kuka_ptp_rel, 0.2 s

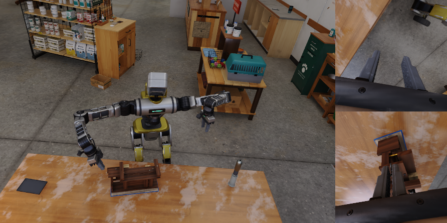R joints 91 78 -83 89 -69 86 112, 443 -392 193, 13 39 -91, -98 17 -6, 6. L joints 145 73 -113 124 -60 106 -28, 298 299 300, 0 1 -100, -98 -17 0, 41. Torso joints 344. Base. Camera 1472 -316 1346, -78 23 -58, 22 97 8

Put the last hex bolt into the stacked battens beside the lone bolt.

R: PTP_REL {A1 1.08, A2 -2.28, A3 -0.09, A4 1.48, A5 5.76, A6 -3.49, A7 6.13}
R: GRIP(0.1)
L: PTP_REL {A1 0.97, A2 -0.31, A3 -0.74, A4 -0.29, A5 0.38, A6 0.02, A7 -0.14}
SET_torso({t1 -2.3})
